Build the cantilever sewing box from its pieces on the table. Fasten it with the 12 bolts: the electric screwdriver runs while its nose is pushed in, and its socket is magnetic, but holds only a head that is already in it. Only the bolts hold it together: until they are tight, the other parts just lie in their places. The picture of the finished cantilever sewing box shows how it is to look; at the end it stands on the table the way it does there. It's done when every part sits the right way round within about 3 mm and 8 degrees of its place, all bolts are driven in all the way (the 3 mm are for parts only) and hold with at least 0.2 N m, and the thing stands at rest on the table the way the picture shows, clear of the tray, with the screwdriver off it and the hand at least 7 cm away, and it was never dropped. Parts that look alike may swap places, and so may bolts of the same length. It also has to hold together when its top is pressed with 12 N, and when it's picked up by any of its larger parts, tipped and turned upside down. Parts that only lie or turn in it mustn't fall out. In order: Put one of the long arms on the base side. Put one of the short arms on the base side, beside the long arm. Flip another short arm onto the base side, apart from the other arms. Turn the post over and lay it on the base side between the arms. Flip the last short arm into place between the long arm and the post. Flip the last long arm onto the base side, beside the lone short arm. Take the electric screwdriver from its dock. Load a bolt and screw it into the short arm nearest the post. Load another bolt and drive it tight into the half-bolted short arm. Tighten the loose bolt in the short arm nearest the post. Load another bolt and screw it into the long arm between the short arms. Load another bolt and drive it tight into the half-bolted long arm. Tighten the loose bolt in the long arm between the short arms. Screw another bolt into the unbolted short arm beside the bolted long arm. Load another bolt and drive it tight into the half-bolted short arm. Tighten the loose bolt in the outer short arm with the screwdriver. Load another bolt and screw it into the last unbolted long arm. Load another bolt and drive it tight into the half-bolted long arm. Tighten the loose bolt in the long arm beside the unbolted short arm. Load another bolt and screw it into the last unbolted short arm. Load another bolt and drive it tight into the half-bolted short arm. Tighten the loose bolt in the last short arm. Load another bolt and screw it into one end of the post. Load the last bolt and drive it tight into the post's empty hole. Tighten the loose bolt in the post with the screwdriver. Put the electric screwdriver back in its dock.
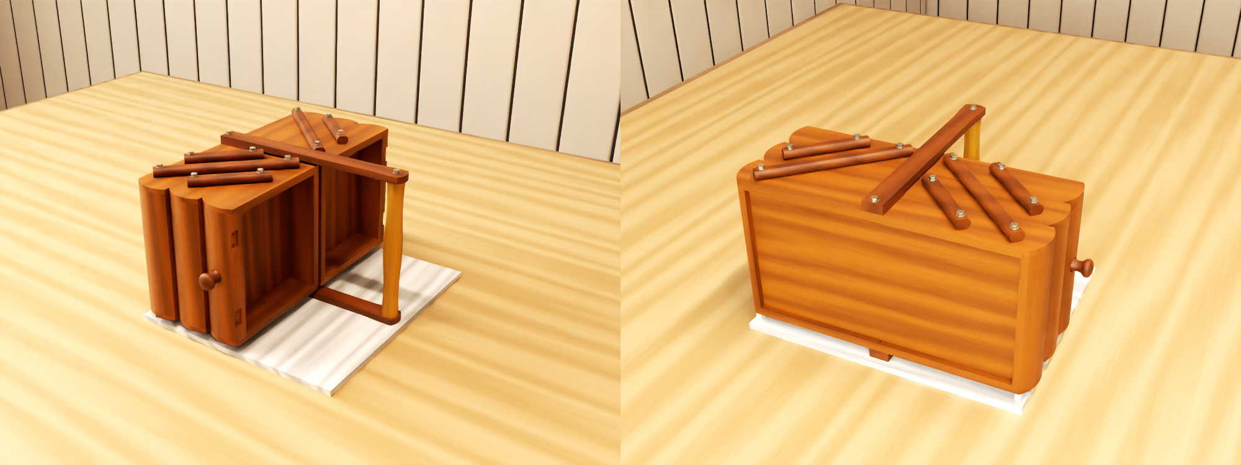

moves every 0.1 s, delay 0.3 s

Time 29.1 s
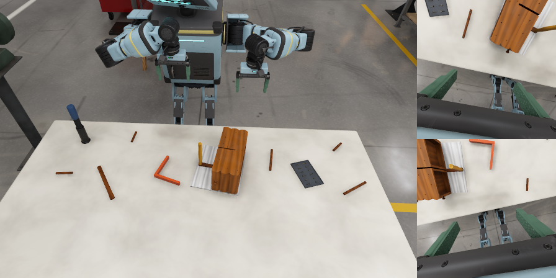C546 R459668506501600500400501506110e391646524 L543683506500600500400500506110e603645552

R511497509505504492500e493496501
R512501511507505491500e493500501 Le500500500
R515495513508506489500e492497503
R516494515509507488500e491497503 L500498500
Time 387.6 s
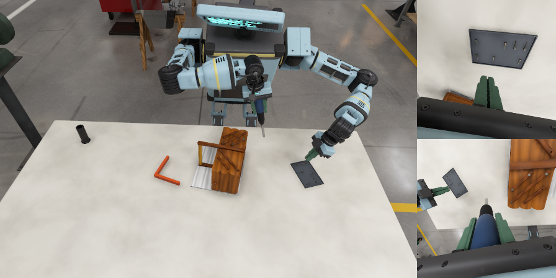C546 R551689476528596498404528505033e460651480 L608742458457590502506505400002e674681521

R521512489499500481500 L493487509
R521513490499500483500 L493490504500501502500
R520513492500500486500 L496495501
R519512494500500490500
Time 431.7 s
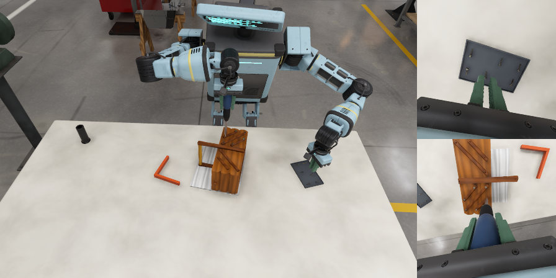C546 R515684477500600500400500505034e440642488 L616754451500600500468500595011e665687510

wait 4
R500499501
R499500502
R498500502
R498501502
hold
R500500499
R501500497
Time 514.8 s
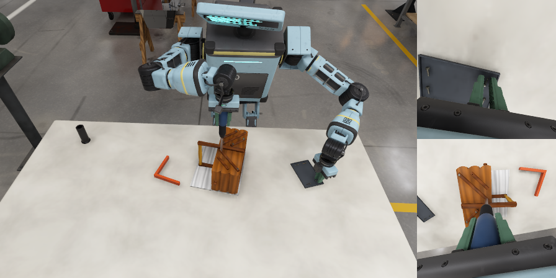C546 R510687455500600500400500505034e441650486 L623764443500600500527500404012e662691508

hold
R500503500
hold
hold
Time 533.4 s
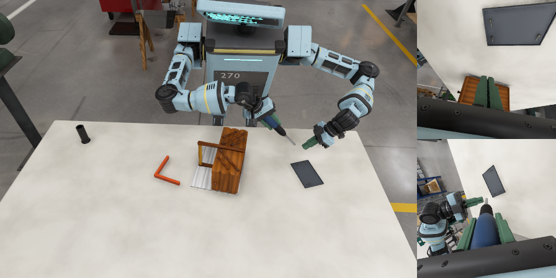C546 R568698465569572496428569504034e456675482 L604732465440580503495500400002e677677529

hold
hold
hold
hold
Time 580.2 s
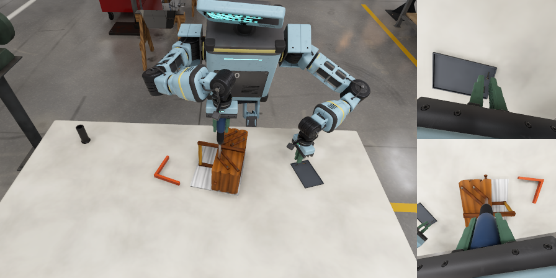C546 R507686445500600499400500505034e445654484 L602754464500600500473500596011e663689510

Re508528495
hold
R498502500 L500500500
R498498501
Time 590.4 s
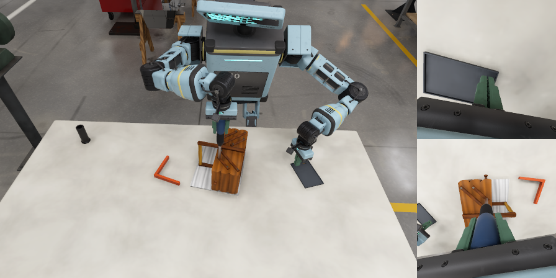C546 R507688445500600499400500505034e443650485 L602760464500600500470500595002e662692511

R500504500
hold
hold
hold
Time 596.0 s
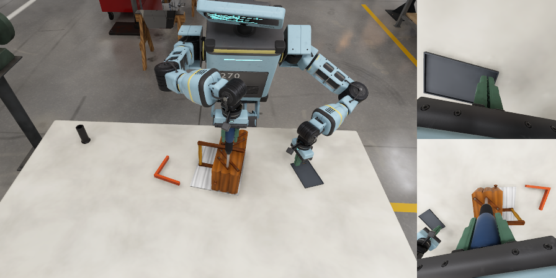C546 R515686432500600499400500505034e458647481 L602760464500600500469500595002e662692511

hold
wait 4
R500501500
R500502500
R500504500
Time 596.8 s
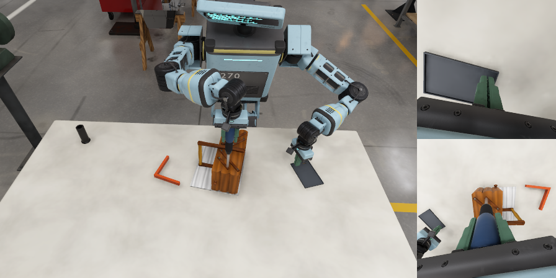C546 R515686432500600499400500505034e458647481 L602761464500600500470500595002e662692511

hold
R500504500
hold
hold
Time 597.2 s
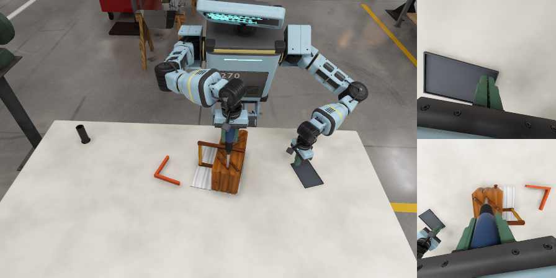C546 R515686432500600499400500505034e458648481 L602760464500600500469500595002e662692511

hold
hold
hold
hold
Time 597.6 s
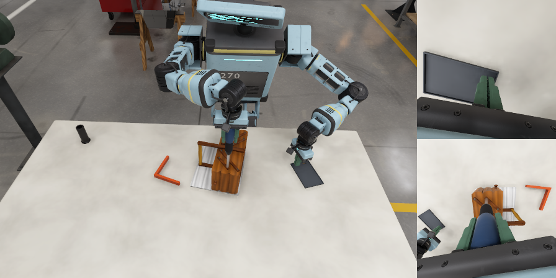C546 R515687432500600499400500505034e457648481 L602761464500600500469500595002e662692511

hold
hold
hold
hold
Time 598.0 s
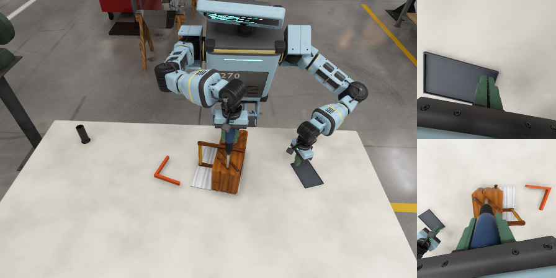C546 R515687432500600499400500505034e457648481 L602761464500600500470500595002e662692511

R500503500
R500505500
hold
R500504500
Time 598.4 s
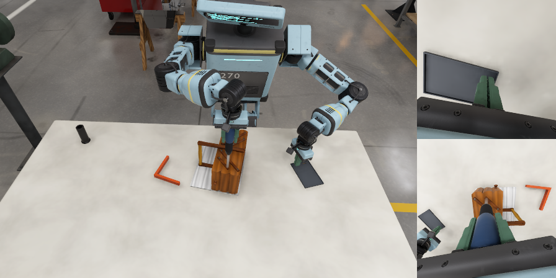C546 R515687432500600499400500505034e457648481 L602761464500600500470500595002e662692511

hold
hold
R500504500
hold
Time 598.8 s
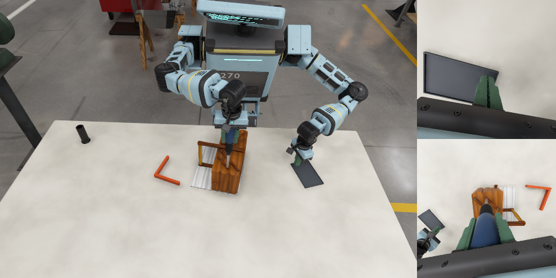C546 R515687432500600499400500505034e457648481 L602760464500600500469500595002e662692511

hold
R500504500
hold
hold
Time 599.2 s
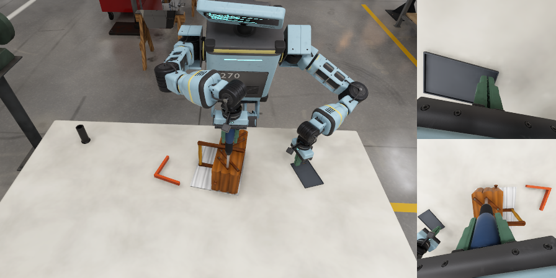C546 R515687432500600499400500505034e457648481 L602761464500600500469500595002e662692511

hold
R500504500
hold
hold
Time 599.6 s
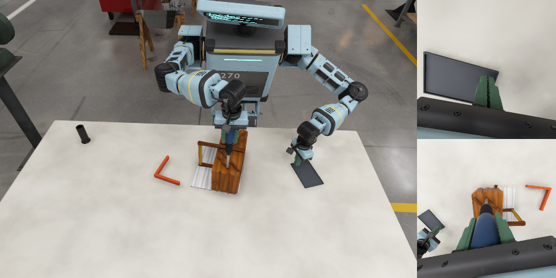C546 R515687432500600499400500505034e457648481 L602761464500600500469500595002e662692511

hold
R500504500
hold
hold
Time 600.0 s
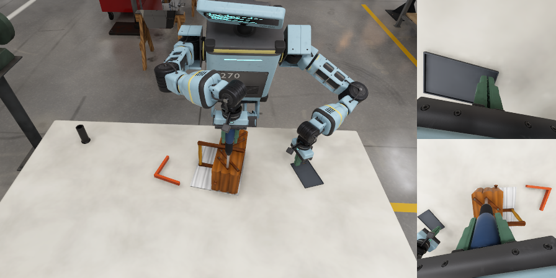C546 R515687432500600499400500505034e457648481 L602760464500600500469500595002e662692511

hold
R500504500
hold
R500504500
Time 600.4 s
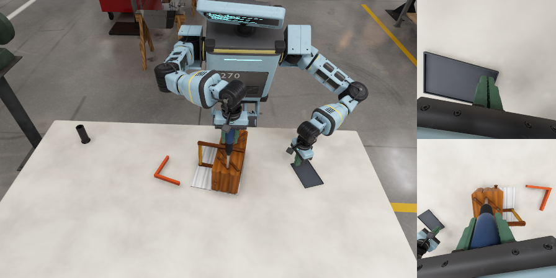C546 R515688432500600499400500505034e457649481 L602760464500600500469500595002e662692511

hold
hold
R500504500
hold
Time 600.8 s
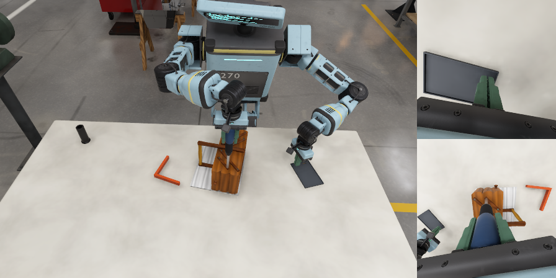C546 R515688432500600499400500505034e457649481 L602760464500600500469500595002e662692511

hold
hold
hold
hold
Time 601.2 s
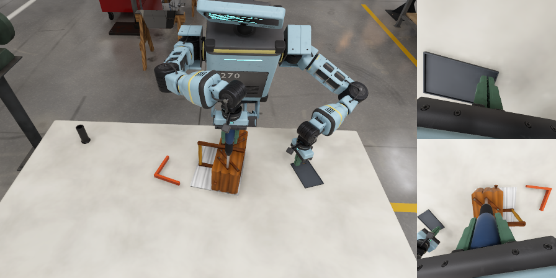C546 R515688432500600499400500505034e457649481 L602760464500600500469500595002e662692511

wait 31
R500502500 L500494500500497501500
R500499500 L501487500500493502500
R500495500 L502484500501485503500
R500493500 L501486500502475506500
R501486501 L501488501502469507500
R503480502500500499500 L502490501503468507500
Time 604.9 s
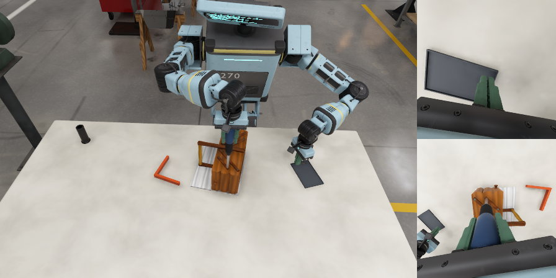C546 R515687432500600499400500505034e457648481 L602758464499600499465500594002e663691511

R511481508500500497500 L502492501504468507500
R519483516500500493500 L502492501505468508500
R529491524500500489500 L501493501506469508500
R535501529499500486500e490510500 L502493501507469507500
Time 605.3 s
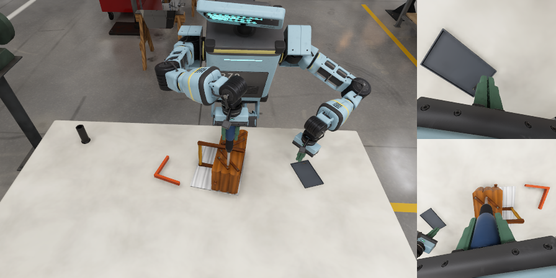C546 R516682433501600500400501505034e458646481 L603752464489599500430492571002e666689515

R537509530499500484500 L502493501508469507500e506493507
R536511528500500483500 L501492500508469507500
R535512526500500483500 L501492500509469507500
R534514525500500483500 L502494501511469507500
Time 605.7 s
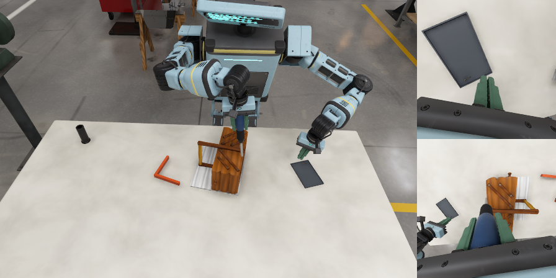C546 R527679442515599499401516505034e456647482 L604749465478598501407479530002e669688519

R534514525500500482500 L501493501512470507500
R535515525499500482500 L501492501512470507500
R535517523499500483500e499528501 L502492500513470507500
R537518521500500484500 L502492500514471507500
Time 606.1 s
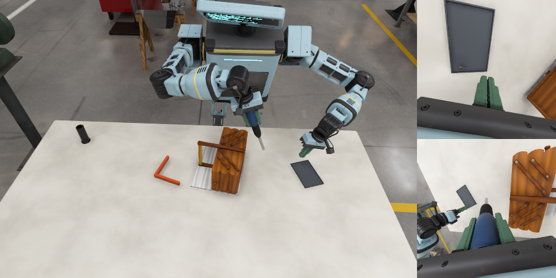C546 R543684453539592498408540505034e452657482 L604746465467594502407468481002e672685523

R534519517500500486500 L502492500514471507500
R529518513499500489500 L501491501515472507500
R523516508499500493500 L501491501516472507500
R518514504500500495500 L501491501517473507500
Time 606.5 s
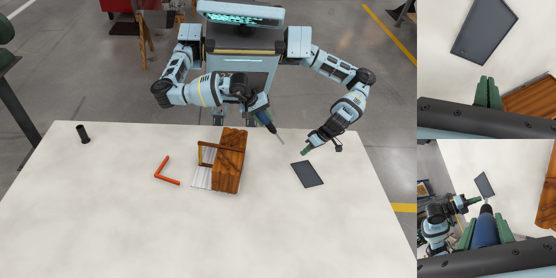C546 R558691463561579497421561504034e452669482 L605742465457590503429468437002e674683526

R513512502 L501489501518473507500
R510510500 L500487501518474506500
R506505500 L497486501514481505500e503491503
L495488501508490503500
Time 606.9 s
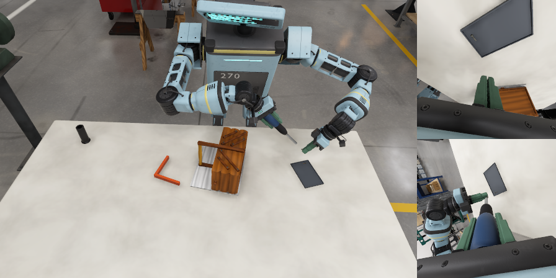C546 R569698467570571496429570504034e456678482 L606738465446584503465481408002e676681529

R500500500 L496491501
hold
hold
L500500500500500500500
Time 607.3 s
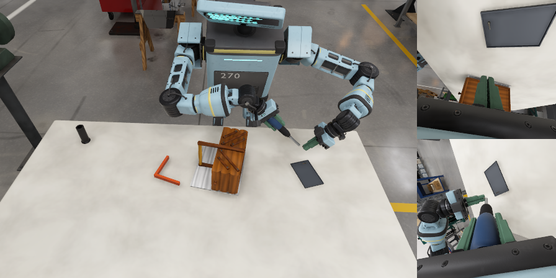C546 R572701467570571496429571504034e459680482 L605733465440580503494500400002e677678530

hold
L500500500
hold
hold
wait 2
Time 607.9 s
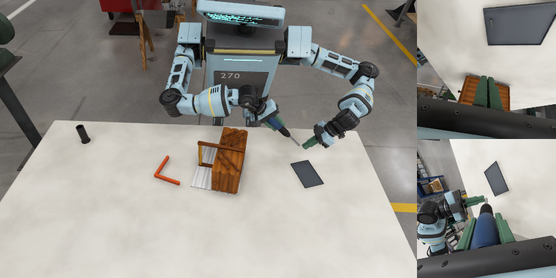C546 R572702467570571496429571504034e459680482 L604732466439580504494500400002e677678530

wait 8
L498501500
L496502500
L494502500
L494501499
L495500499
L496498500
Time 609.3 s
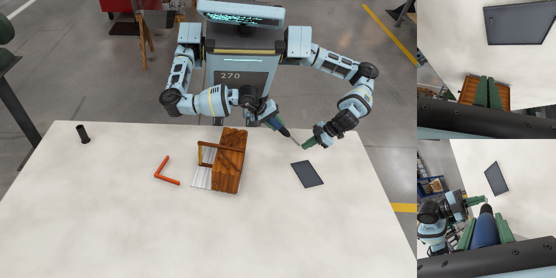C546 R572702467570571496429571504034e459680482 L603732466439580504494500400002e676678529

L497498500
L497498500
L497497500
L497497501
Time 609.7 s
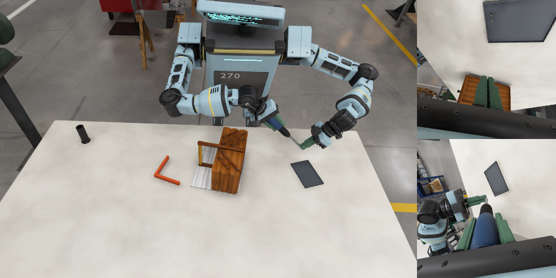C546 R572702467570571496429571504034e459680482 L601732465440580504494500400002e676679528

L496496501
L495495500
L495494500
L494494500
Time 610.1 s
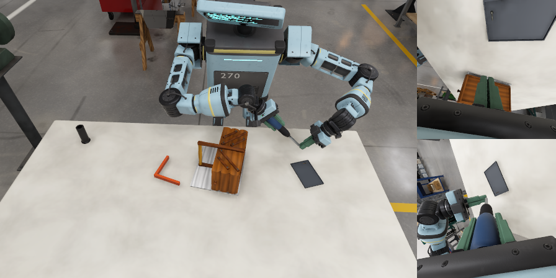C546 R571701467570571497429570504034e459680482 L600731466440580503494500400002e676679528

hold
hold
L499499500
L502502500
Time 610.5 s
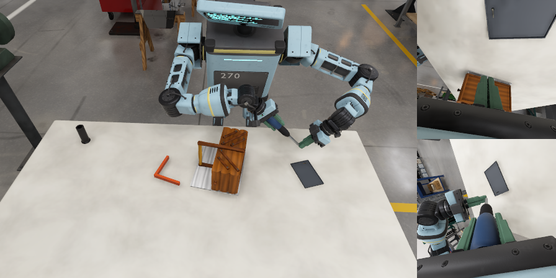C546 R571701467570571497429571504034e458680482 L599730466440580504494500400002e675679527

L502502500
L501501500
hold
L500500500
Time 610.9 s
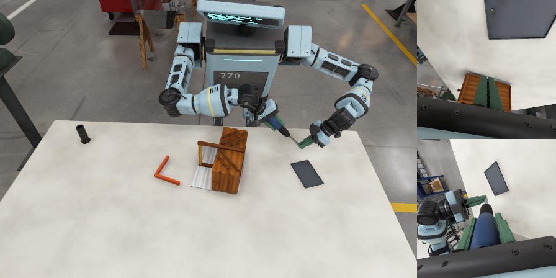C546 R571701467570571496429571504034e458680482 L600731465440580504494500400002e676679527

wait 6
L500500500500500500514
L500500500500500500509
hold
hold
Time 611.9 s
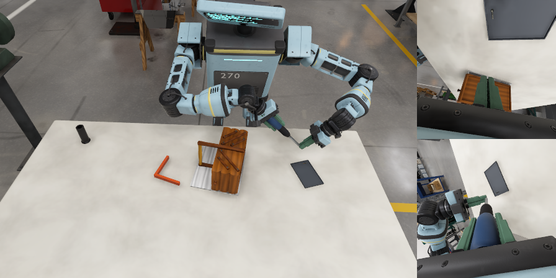C546 R571701467570571496429571504034e459680482 L600731465440580504494500400002e676679528

hold
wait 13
L502498500
R499498500 L505497500
R495492500 L510498500498503499500
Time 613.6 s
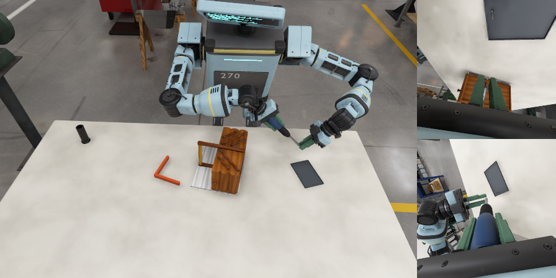C546 R572702467570571496429571504034e459680482 L600731465440580504494500400011e676679528

R489485501 L513502500494507498500
R481476502500500503500e487481499 L512506500489514497500
R472471502500500506500 L509509501485521495500
R464468501500500509500 L506509501483526493500
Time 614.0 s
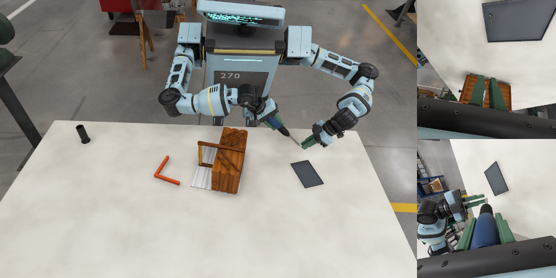C546 R570700467570571496429571504034e458680482 L603730465441580504491498400011e676678529

R456472500501500512500 L504509501483527493500
R451474499501500514500 L503508500483527494500
R449477499501500515500e478469506 L503508501484528494500
R448480499501500516500 L503508501485529493500
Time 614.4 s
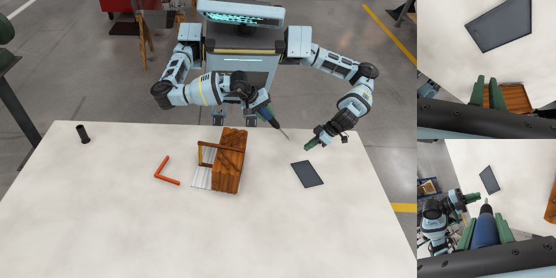C546 R557688468562578497422562504034e451670482 L607734466448585503459478411011e676678529

R447483499501500517500 L503507501486529493500
R445486499500500517500 L502507501486529493500
R444489499500500517500 L502507501487529493504
R444491499501500516500e479482514 L502507501489529493500e497501495
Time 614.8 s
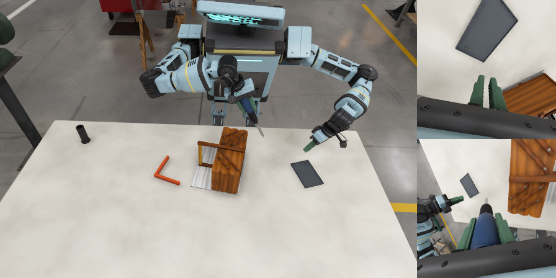C546 R535679468543590498410543505034e442658485 L608738466458591502425466443011e676680528

R444492499501500516500e477480516 L503507500489529493500
R447494499501500514500e476479519 L503507500490530493497
R452498499501500512500e477482519 L503508502491531493500
R460499499500500509500e480483519 L503505499491531493500
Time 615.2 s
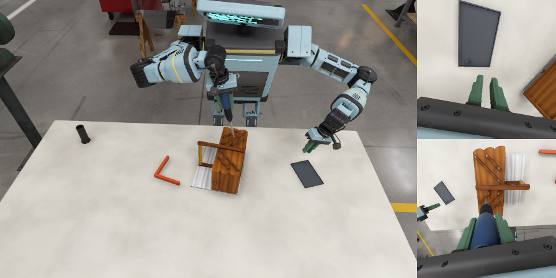C546 R511674467520598499402520505034e433649490 L609740466468595501406468488015e674681526

R467507500501500507500 L502509502493531493500
R476505498500500504500 L503504498493531493500
R483515499501500503500 L502511502495531493500
R491510499500500502500 L502507500495531493500
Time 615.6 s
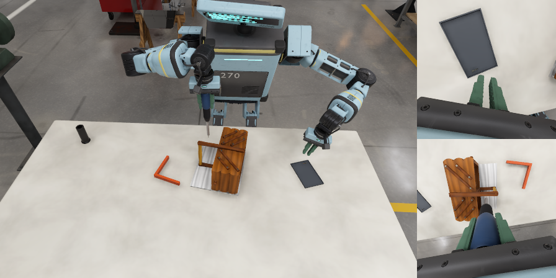C546 R492674467504600499400504505034e424642498 L610743466478598500409480536012e673683524

R496509500 L502507501496531493500
R498506500 L502509501497532493500
R499502500 L503510501497531493500
L502512501498525494500
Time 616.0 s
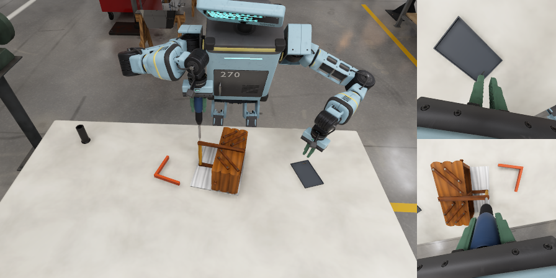C546 R486679467500600500400500505034e420644501 L611747467489599500434492574012e671684521

L501514501499517496500
L501511501500509498500
L501504500500503499500
hold
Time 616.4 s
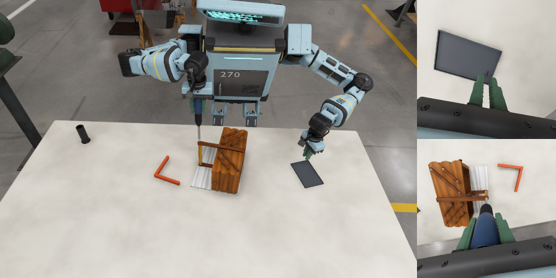C546 R485680467500600500400500505034e419645501 L612752467498600500469500595012e669686519

hold
hold
hold
hold
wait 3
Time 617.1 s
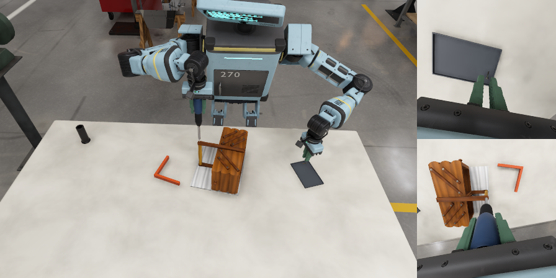C546 R485680467500600500400500505034e419645501 L612754467500600500474500596012e669687519

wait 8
R500500501
R501501501
R501502501
R501503501
R501503501
R501502501
R500501501
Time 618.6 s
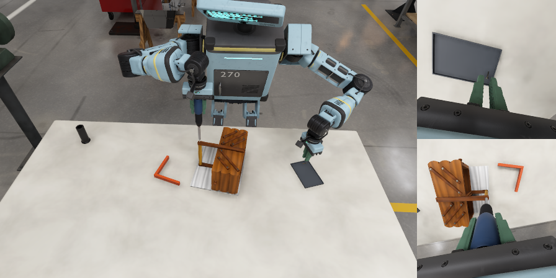C546 R486681467500600500400500505034e419645501 L612754467500600500474500596012e669687519

hold
R500500500
R500500500
R500501500
